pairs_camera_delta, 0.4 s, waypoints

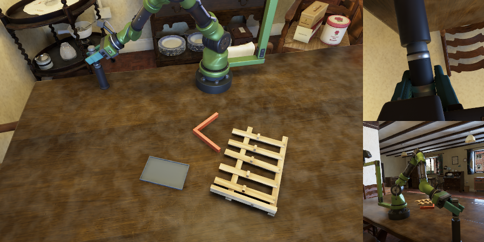R -385 -268 1048, -87 41 27, 14 73 -67, 34. Camera 1508, -4 -67 -74

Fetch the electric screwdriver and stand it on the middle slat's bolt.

position x=+0 y=-15 z=-15 grip=-10
